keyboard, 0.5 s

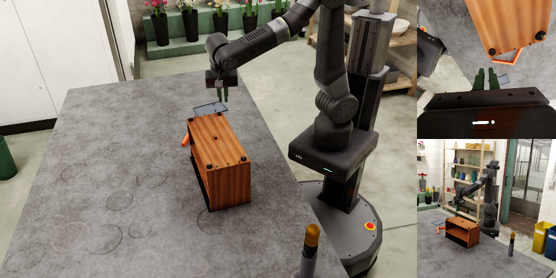R 4 632 1119, 2 97 24, -100 1 2, 10. Base. Camera 867, -5 59 81, 100 8 0

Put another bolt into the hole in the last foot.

> a16 f35 w105 k5 e9 j1
